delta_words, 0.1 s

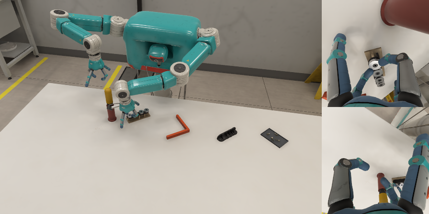R -332 719 1096, 0 100 0, 89 0 -46, 38, tips 0 -26 111, 96 0 109, 0 26 111, -96 0 108. L -150 850 939, 10 97 23, -88 -2 48, 20, tips 0 18 111, 82 0 119, 0 -15 110, -82 0 118. Base. Camera 1649, 1 64 77, 100 -2 0

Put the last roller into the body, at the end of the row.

R right 0 open 1t500500500i499500500m500500500r501500501 L right 0 tipaway 0 open 2t500502500i500500500m500498500r500500500 B500500500
